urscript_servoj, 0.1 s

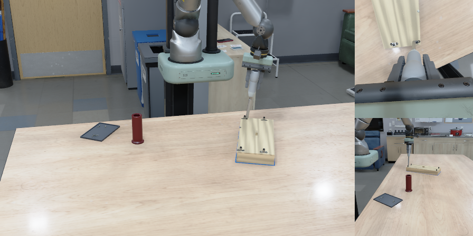R joints 0 31 35 117 -31 46 75, 430 187 186, -3 -11 -99, -35 -93 11, 35. Torso joints 564. Base. Camera 2040 -420 771, -90 17 -39, 19 98 0
servoj([0.0082, 0.5463, 0.6035, 2.0414, -0.5392, 0.7950, 1.3079])
rq_move(174)
set_torso([0.564])
set_base([0.000, 0.000, 0.0000])

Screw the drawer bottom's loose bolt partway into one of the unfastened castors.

servoj([0.0214, 0.5412, 0.6074, 2.0498, -0.5307, 0.7814, 1.3032])
rq_move(197)
